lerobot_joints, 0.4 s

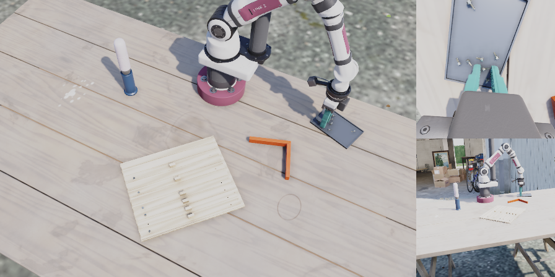R joints -92 42 112 -8 31 4, -14 376 15, 0 0 -100, 99 -16 0, 17. Camera 862 392 1091, -49 -25 -83, -46 89 0
{"j1.pos": -92.1, "j2.pos": 41.6, "j3.pos": 111.5, "j4.pos": -7.9, "j5.pos": 31.3, "j6.pos": 3.6, "grip.pos": 21}

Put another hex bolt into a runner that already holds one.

{"j1.pos": -92.1, "j2.pos": 41.8, "j3.pos": 111.5, "j4.pos": -7.9, "j5.pos": 31.1, "j6.pos": 3.7, "grip.pos": 11}
